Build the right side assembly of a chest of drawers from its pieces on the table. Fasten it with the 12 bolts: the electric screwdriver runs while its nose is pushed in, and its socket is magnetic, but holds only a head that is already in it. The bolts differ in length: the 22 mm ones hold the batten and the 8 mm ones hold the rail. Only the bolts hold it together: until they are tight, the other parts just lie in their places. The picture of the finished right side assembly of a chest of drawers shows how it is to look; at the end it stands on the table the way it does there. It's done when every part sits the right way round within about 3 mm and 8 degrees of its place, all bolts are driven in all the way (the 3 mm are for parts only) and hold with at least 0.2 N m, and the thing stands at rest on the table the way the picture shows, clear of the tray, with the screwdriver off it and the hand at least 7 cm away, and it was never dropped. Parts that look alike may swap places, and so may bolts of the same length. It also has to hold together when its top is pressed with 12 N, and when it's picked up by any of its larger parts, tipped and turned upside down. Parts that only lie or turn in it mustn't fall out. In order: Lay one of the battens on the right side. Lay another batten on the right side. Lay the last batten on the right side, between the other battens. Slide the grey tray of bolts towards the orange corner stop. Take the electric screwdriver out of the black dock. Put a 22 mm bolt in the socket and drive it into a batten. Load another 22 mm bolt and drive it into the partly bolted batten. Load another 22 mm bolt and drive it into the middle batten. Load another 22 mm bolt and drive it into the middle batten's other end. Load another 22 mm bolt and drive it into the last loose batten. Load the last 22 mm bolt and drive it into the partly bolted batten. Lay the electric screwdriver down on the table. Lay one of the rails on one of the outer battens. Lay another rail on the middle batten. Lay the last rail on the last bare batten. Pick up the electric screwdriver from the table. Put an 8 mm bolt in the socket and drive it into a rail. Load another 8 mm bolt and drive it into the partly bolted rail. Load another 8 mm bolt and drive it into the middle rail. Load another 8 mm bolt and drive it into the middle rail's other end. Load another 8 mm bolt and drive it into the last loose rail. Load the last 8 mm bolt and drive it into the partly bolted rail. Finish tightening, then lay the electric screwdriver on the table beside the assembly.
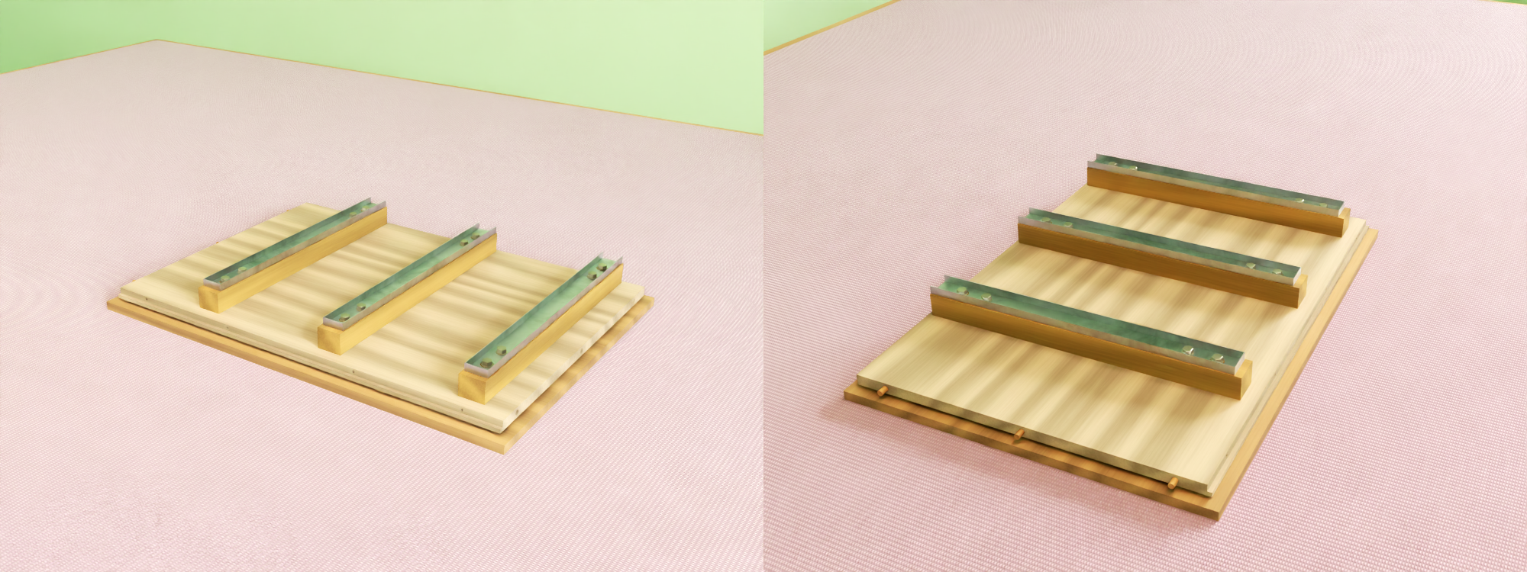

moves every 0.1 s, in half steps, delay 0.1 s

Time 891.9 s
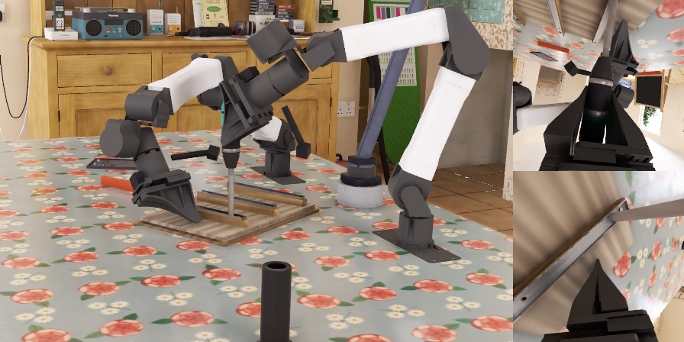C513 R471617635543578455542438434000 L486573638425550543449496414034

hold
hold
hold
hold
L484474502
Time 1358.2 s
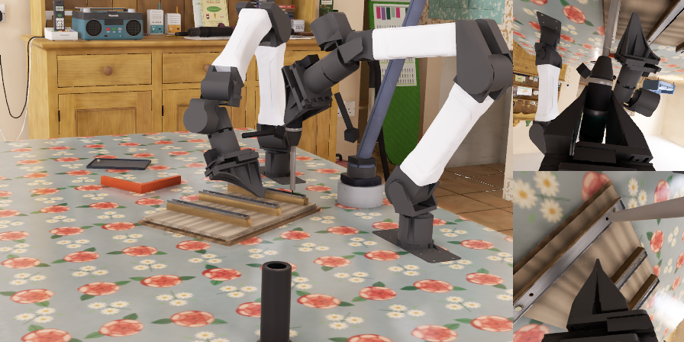C513 R504614677538584462540448425000 L519569683442546568424501435034

L490478513
L490476513
L490476513
L490476513
L489478515
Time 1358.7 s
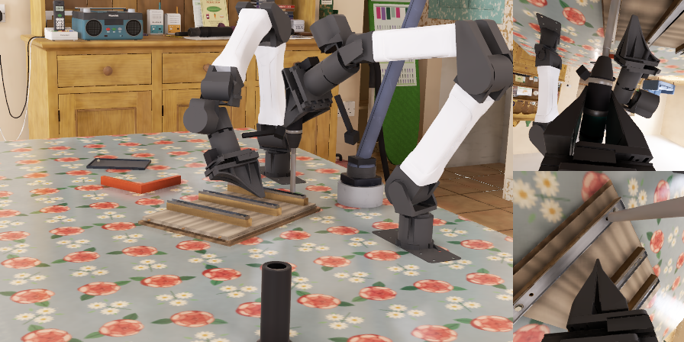C513 R504614677538584462540448425000 L519571682442546568424501435034

hold
hold
hold
hold
hold
hold
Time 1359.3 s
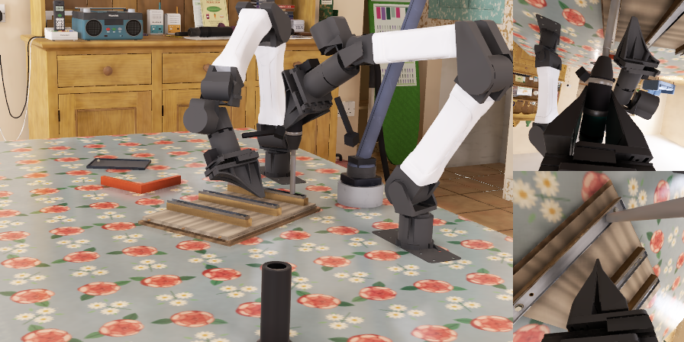C513 R504614677538584462540448425000 L519571682442546568424501435034

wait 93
L490472513509502510500
L490476513507502509500
L490478513504500510500
L491480511502500510500
hold
hold
hold
